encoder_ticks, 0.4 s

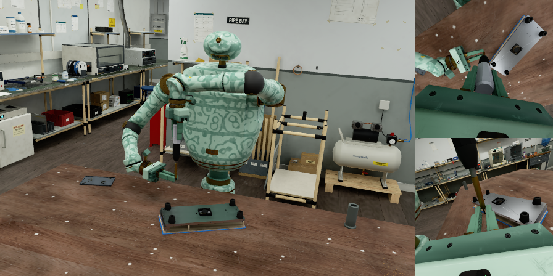R joints 10 43 -36 100 146 -55 93, 373 -98 886, 16 98 -9, 99 -16 0, 11. L joints 113 -3 -97 92 137 -99 84, 375 -89 1073, 0 1 -100, 63 78 0, 29. Torso joints 347. Base. Camera 1757 454 1515, -92 -27 -29, -30 95 5
2163,2533,1640,3185,3711,1417,3103,11,3335,2015,945,3091,3608,922,3002,29,347,0,0,2048

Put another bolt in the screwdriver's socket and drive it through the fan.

2155,2542,1649,3187,3723,1408,3099,10,3355,2017,953,3086,3632,910,3001,19,347,0,0,2048
